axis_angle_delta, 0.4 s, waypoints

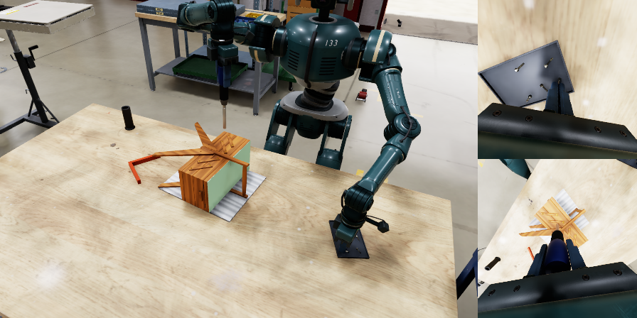R 450 -193 415, 0 1 -100, 57 82 0, 35. L 586 290 15, 0 0 -100, 99 -16 0, 2. Base. Camera 1315 269 860, -72 -34 -61, -43 90 1

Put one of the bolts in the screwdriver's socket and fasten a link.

right position: 0.9 14.6 -2.1; gripper: 0.1
left position: -1.4 -2.4 6.2; rotation: -0.06 -0.66 -0.75 22.1; gripper: 0.0
base: 0.0 0.0 0.0
